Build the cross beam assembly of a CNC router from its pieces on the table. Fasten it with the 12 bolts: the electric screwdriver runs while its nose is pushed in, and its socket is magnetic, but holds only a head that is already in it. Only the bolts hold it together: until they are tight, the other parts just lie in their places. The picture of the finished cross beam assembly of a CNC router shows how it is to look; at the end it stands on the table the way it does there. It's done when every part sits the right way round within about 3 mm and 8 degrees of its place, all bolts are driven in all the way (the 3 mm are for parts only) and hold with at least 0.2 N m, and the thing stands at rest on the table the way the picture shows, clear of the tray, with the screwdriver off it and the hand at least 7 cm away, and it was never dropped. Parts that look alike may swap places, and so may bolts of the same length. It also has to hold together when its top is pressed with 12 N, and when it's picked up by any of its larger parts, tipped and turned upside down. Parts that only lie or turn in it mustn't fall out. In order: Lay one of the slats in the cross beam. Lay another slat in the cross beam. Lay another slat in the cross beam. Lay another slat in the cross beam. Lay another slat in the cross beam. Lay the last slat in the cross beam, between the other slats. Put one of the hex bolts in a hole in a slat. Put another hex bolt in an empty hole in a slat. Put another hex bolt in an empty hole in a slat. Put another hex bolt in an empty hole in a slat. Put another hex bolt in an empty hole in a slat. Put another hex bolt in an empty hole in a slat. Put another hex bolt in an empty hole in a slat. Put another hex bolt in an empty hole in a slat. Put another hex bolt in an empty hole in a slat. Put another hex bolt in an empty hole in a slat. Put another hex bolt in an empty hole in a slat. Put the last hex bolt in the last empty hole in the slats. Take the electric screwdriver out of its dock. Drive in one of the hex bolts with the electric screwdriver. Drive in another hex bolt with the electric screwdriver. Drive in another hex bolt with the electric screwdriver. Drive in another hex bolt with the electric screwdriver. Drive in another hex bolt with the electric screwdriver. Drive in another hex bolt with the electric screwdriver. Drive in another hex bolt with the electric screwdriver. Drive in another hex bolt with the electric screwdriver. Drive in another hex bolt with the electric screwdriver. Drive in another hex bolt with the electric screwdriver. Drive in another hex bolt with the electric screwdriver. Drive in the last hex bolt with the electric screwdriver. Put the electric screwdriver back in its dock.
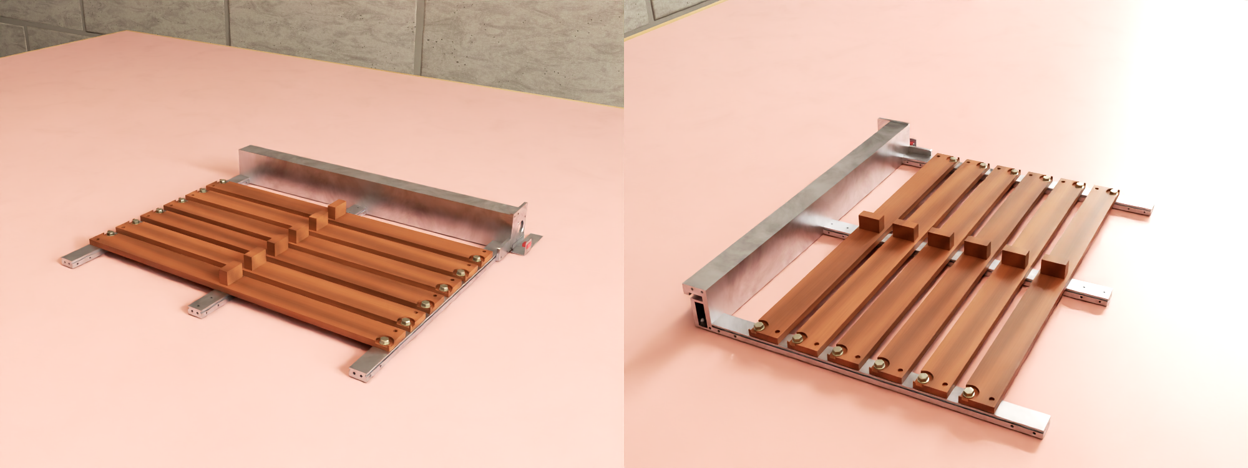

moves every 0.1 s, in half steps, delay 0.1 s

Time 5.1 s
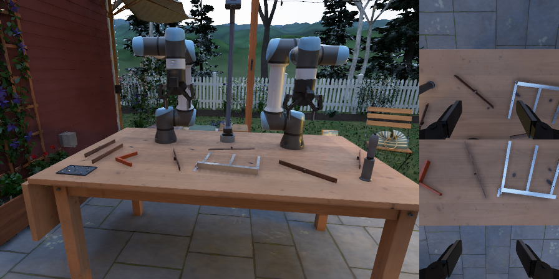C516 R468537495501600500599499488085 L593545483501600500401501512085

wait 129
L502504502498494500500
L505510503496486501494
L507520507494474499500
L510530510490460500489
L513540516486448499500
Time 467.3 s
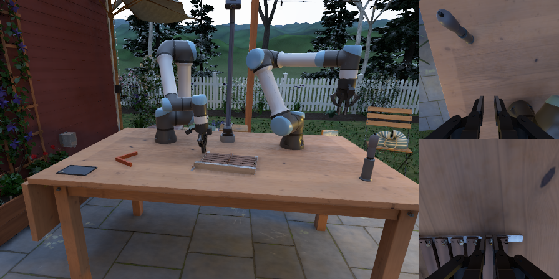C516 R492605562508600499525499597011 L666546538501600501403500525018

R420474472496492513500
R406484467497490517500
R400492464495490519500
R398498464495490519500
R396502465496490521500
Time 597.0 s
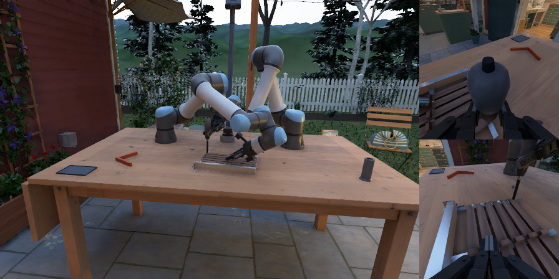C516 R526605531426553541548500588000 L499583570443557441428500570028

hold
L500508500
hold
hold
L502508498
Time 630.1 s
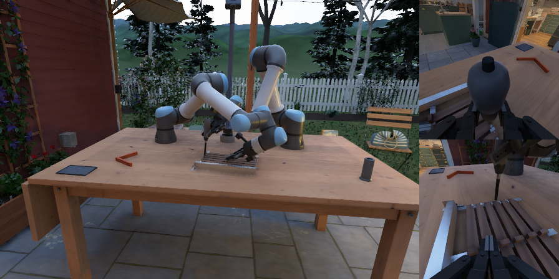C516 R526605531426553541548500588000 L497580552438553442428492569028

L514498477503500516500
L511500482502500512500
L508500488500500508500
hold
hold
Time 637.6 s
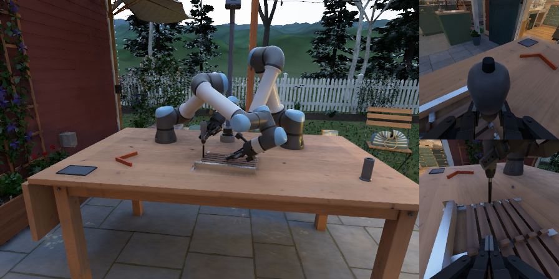C516 R526605531426553541548500588000 L493583548442557441428500570028

hold
hold
hold
hold
hold
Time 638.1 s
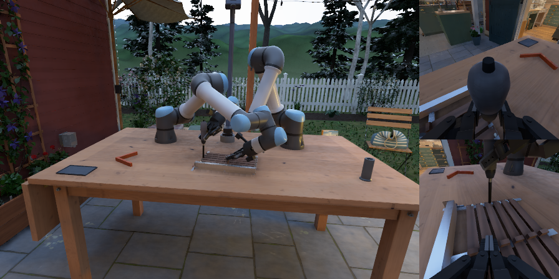C516 R526605531426553541548500588000 L493583548442557441428500570028

L500506498
hold
hold
L500506498
hold
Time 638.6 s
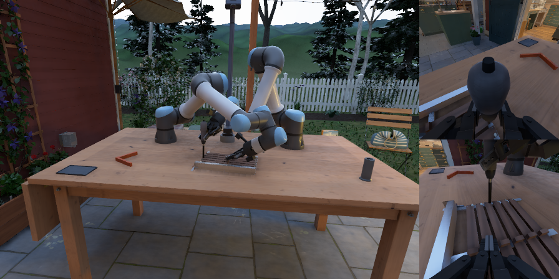C516 R526605531426553541548500588000 L493583548442557441428500570028

hold
L500506498
hold
hold
L500506498
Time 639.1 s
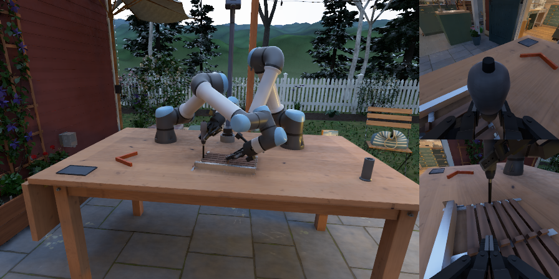C516 R526605531426553541548500588000 L493583548442557441428500570028

hold
hold
L500506498
hold
hold
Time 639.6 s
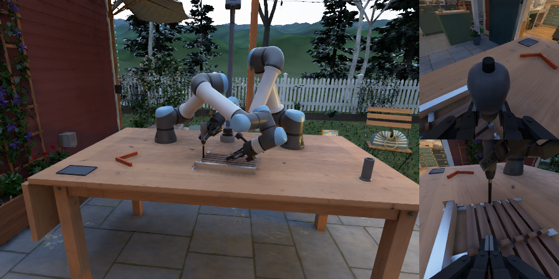C516 R526605531426553541548500588000 L493583548442557441428500570028

L500506498
hold
hold
hold
L500506498
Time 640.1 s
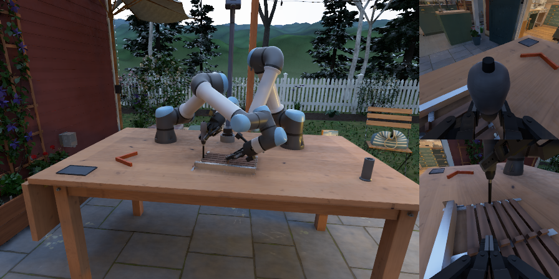C516 R526605531426553541548500588000 L493584548443557441428500570028

hold
hold
hold
L500508498
hold
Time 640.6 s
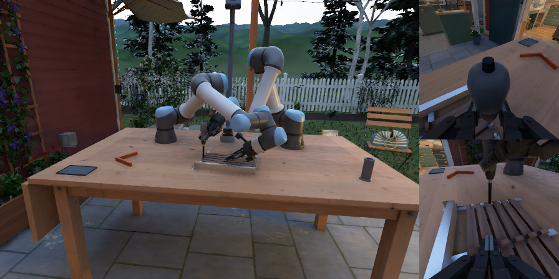C516 R526605531426553541548500588000 L493584548442557441428500570028

L500506498
hold
hold
hold
hold
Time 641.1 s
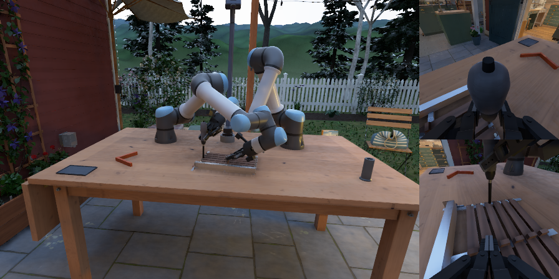C516 R526605531426553541548500588000 L493584548442557441428500570028

hold
hold
hold
hold
hold
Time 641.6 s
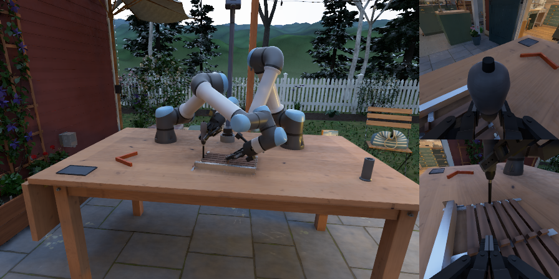C516 R526605531426553541548500588000 L493584548442557441428500570028

hold
hold
hold
hold
hold
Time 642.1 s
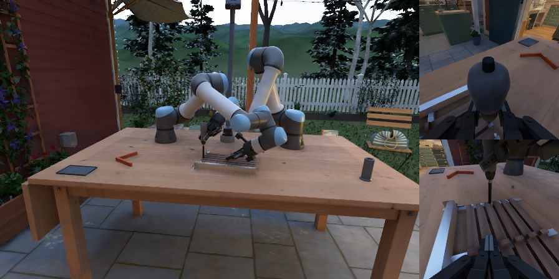C516 R526605531426553541548500588000 L493584548442557441428500570028

hold
hold
hold
hold
hold
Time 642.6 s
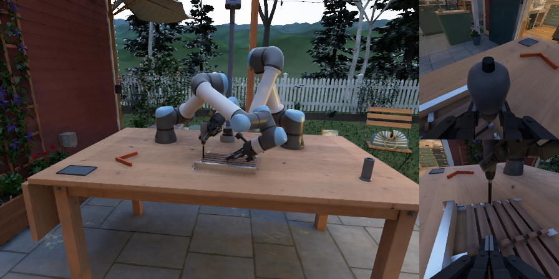C516 R526605531426553541548500588000 L493584548442557441428500570028

hold
hold
hold
hold
hold
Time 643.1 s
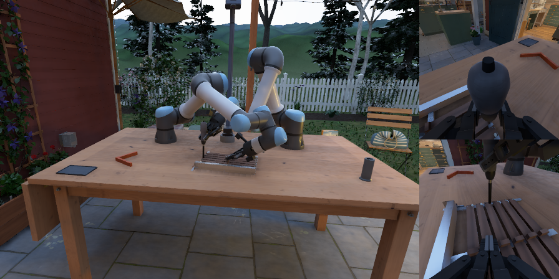C516 R526605531426553541548500588000 L493584548442557441428500570028

hold
hold
hold
hold
hold
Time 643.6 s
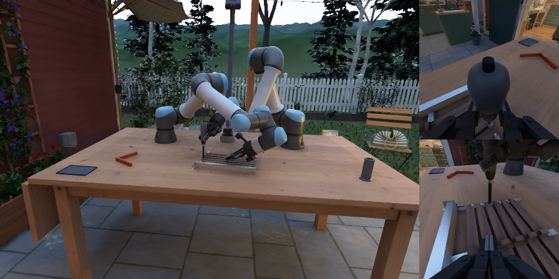C516 R526605531426553541548500588000 L493584548442557441428500570028

hold
hold
hold
hold
hold
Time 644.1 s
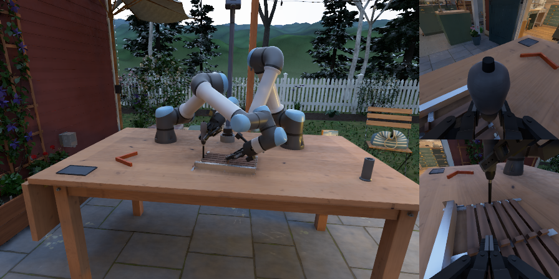C516 R526605531426553541548500588000 L493584548442557441428500570028

hold
hold
hold
hold
hold
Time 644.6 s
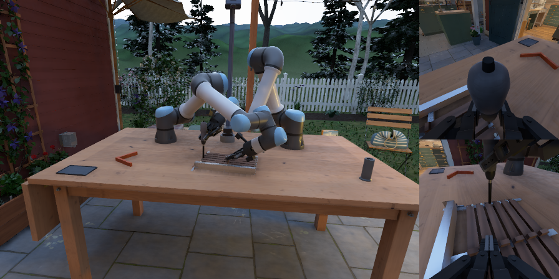C516 R526605531426553541548500588000 L493584548442557441428500570028

hold
hold
hold
hold
hold
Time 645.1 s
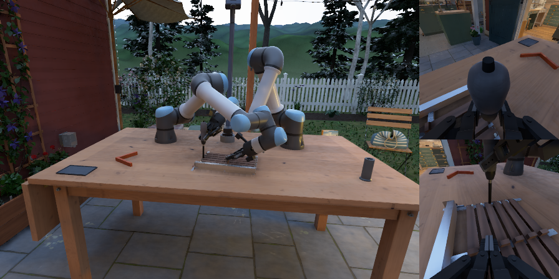C516 R526605531426553541548500588000 L493584548442557441428500570028

L500504498
L498500498
L498494498
L500490498
L500486498
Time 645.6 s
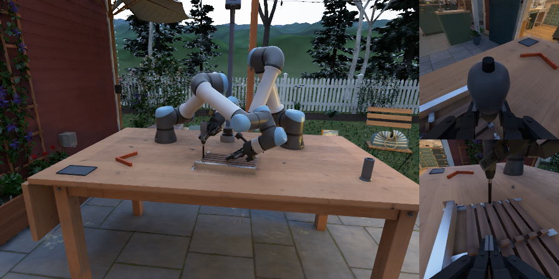C516 R526605531426553541548500588000 L493583548443557441428501570028

L502484498498500502500
R500508502500502498507 L503484495501500504500
R500508500500500498497 L508490488503500507500
L511490482504500511500
L514494477503500516500
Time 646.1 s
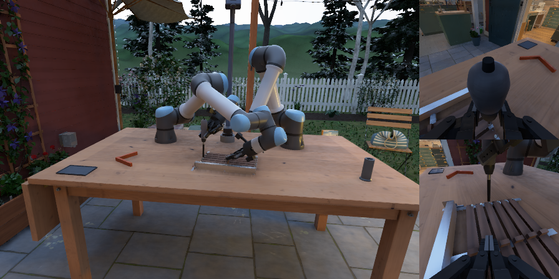C516 R526605531426553541548500588000 L494580546441555442428497570028

R500508502500502498507 L518498474503500518500
R500508502500502500497 L516500475503500518500
R500508502500500500500 L514500479503500516500
R500508500 L509498484502500512500
L506498489501500508500
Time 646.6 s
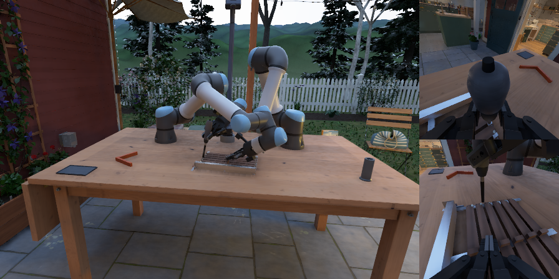C516 R526605531426553541549500587000 L498580540433548443430484569028

hold
hold
hold
hold
hold
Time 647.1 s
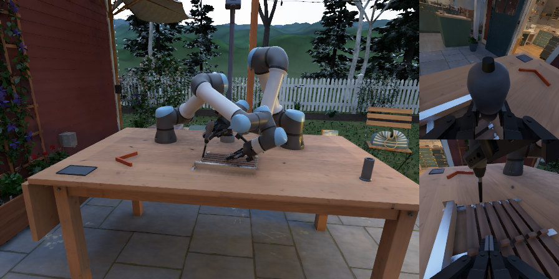C516 R526605531426553542549500587000 L499579539432547443430482569028

hold
hold
hold
hold
R500508502500500498504
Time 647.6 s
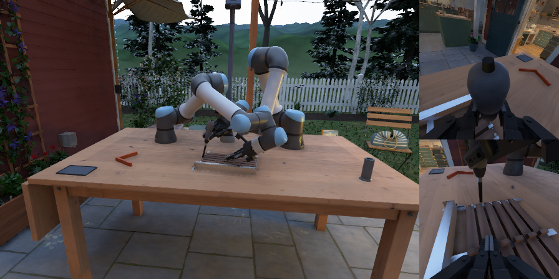C516 R526605531426553542549500587000 L499579539432547443430482569028

R500506502500500498497
hold
R498508498500500500495
R498508498500500500495
R498508500500500498495 L500502500
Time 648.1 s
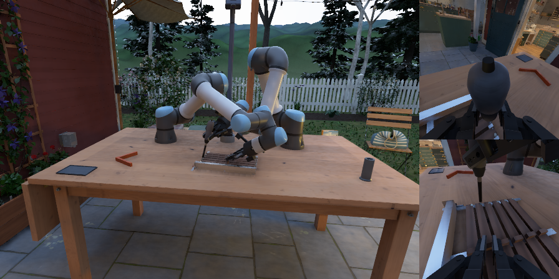C516 R527605531426553541548499587010 L499579539432547443430482569028

L500504500
R498510500500500500505 L498508500
L498510500
L498508500
R498508500500500498497 L500504500
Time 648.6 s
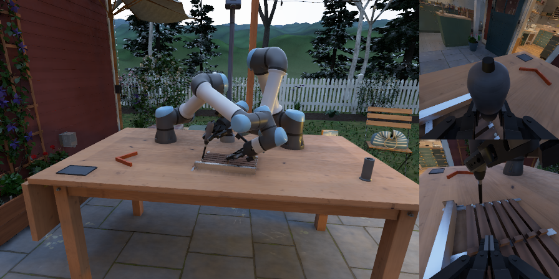C516 R526605531426553541548499587000 L499582539432547443430482569028

hold
L502502500
L500502500500500498500
L498500500499500496500
L494498503499500492500
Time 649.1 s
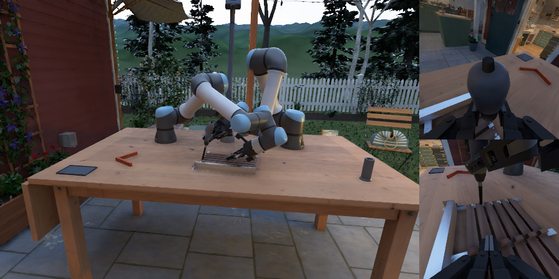C516 R526605531426553541548499588000 L498582539432547444430482569028

L493498503498500490500
L489500504498500488500
L487500505498500488500
L485500505495500487500
L485500505495500487500
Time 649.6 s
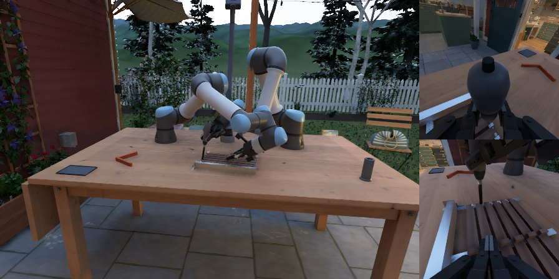C516 R526605531426553541548499588000 L495582540437551442429490569028

L486502503498500488500
R498510502 L486500503498500488500
L489500504498500490500
L493498503497500493500
R498508502
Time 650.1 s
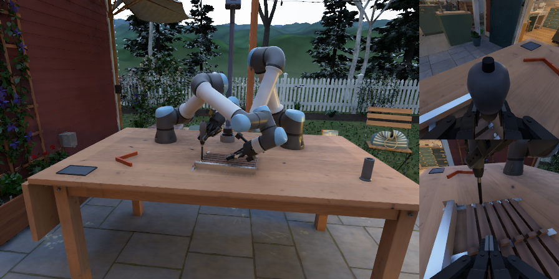C516 R526605531426553541548499588000 L492582541442556441428499570028

L498498500500500498500
hold
hold
hold
hold
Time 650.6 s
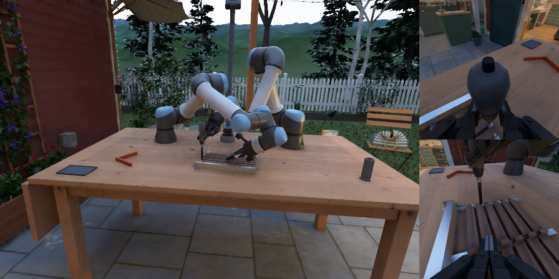C516 R526605531426553541548499588000 L491582541443557440428501570028

hold
hold
L500502500
L500506498
L500508498
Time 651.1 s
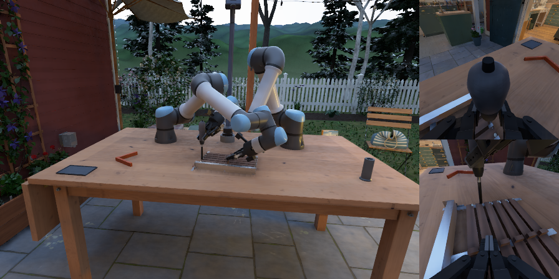C516 R526605531426553541548499588000 L491582541443557440428501570028

L500508498
R498510502 L500508500
hold
L500508500
L500508498
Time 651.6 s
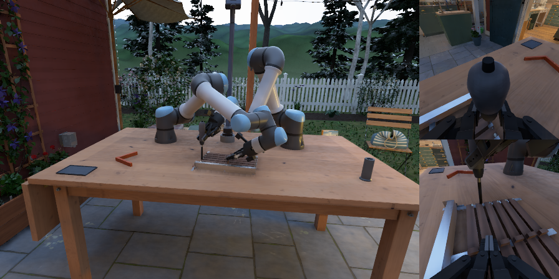C516 R526605531426553541548499588000 L491582541443557441428501570028

R498508502
L500508498
hold
L500510500
hold
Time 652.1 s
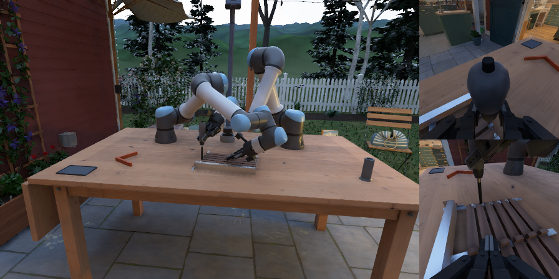C516 R526605531426553541548499588000 L491582541443557441428501570028

hold
hold
hold
L500510498
hold
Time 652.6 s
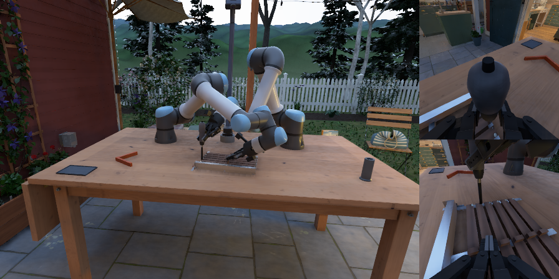C516 R526605531426553541548499588000 L491583541443556440428501570028

hold
hold
hold
L500510498
hold
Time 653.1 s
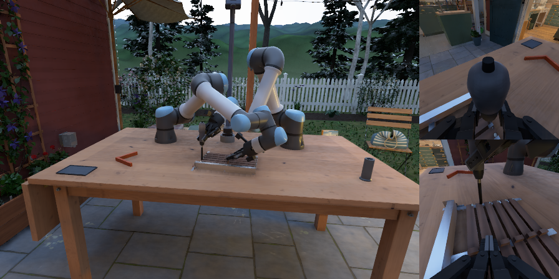C516 R526605531426553541548499588000 L491583541443557441428501570028

hold
hold
hold
L500510500
hold
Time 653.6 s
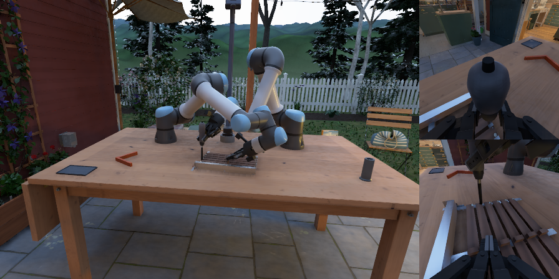C516 R526605531426553541548499588000 L491583541443557441428500570028

hold
hold
L498510498
hold
R498510502
